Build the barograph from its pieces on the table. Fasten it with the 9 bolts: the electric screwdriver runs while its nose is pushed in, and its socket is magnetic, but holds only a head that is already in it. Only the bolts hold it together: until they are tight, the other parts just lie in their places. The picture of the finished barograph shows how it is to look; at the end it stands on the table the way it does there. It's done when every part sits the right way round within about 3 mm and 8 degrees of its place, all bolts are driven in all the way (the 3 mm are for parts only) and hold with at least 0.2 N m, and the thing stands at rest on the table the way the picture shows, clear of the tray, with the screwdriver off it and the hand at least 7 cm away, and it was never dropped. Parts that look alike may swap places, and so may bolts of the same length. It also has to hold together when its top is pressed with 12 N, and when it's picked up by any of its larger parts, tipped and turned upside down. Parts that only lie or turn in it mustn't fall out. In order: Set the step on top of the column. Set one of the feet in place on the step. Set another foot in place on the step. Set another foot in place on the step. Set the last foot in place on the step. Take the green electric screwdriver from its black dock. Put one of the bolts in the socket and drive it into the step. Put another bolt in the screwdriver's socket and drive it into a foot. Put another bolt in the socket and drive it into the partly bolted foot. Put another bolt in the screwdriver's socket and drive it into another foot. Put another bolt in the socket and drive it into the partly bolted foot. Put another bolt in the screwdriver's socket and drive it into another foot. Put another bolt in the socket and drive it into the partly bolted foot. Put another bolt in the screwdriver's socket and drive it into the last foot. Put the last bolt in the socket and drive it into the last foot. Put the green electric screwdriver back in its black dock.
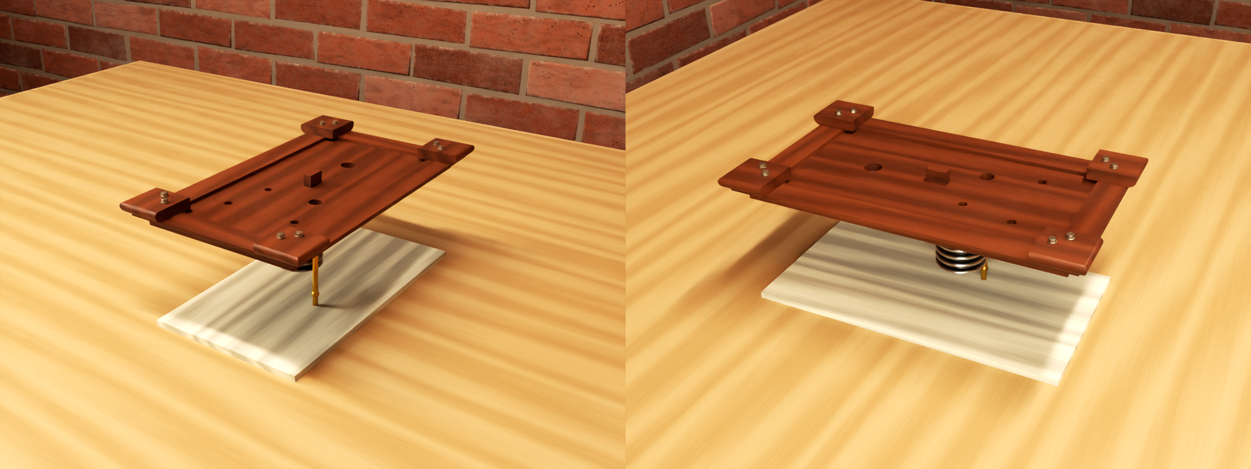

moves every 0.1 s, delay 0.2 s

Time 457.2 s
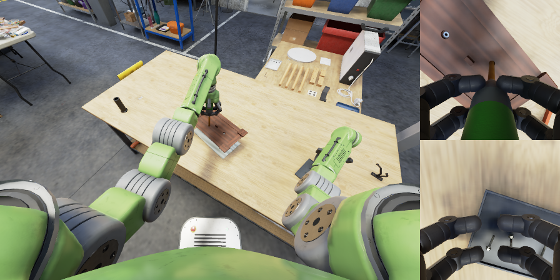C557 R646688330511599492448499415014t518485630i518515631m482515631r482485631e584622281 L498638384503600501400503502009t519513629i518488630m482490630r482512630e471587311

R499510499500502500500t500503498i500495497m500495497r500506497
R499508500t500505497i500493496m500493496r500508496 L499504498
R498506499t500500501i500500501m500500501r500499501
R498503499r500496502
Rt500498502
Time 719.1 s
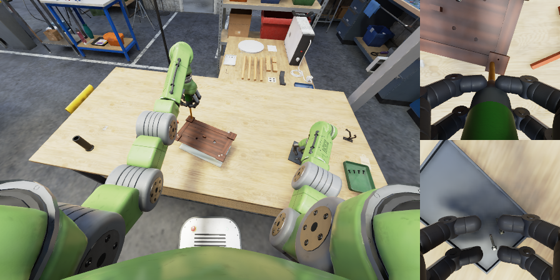C557 R628688344513599503523500403014t518484630i518515630m482515630r482484631e575606282 L472633393503600501403502525007t519512629i518489630m482492629r482511629e460585316

hold
hold
hold
L499504499e499491499
hold
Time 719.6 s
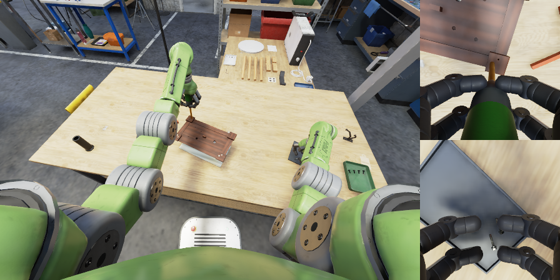C557 R628688344513599503523500403014t518484630i518515630m482515630r482484631e575606282 L472633393503600501403502525007t519512629i518489630m482492629r482511629e460585316

L499504498
hold
L499505498
hold
hold
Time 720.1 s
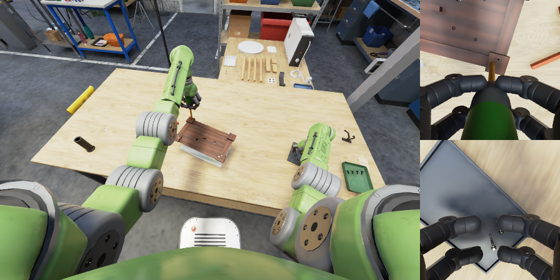C557 R628690344513599503523500403014t518484630i518515630m482515630r482484631e575607282 L472636393503600501403502525007t519512629i518489630m482492629r482511629e460585316

hold
L499505498
hold
Li500523482
hold
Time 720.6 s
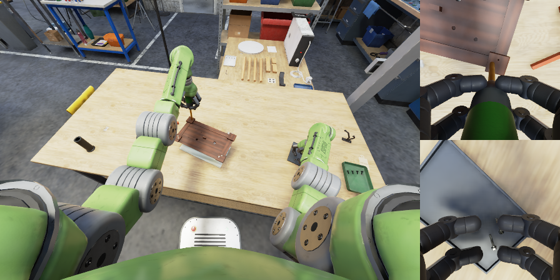C557 R628690344513599503523500403014t518484630i518515630m482515630r482484631e575607282 L472636393503600501403502525007t519512629i518489630m482492629r482511629e460585316

L499505498
hold
hold
hold
L499505498r500475475
